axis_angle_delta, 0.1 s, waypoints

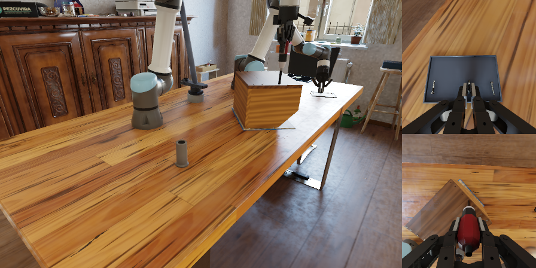R 542 -74 360, 1 0 -100, 3 -100 0, 30. L 527 651 30, 23 -49 -84, -90 -43 0, 6. Camera 989 -1130 489, -58 69 -43, 76 64 1

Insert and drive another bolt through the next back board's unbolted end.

right position: 0.0 0.0 -0.3; rotation: 0.22 0.28 0.93 1.1; gripper: 2.0
left position: 0.1 0.1 0.0; rotation: 0.11 -0.06 -0.99 0.5; gripper: 0.0
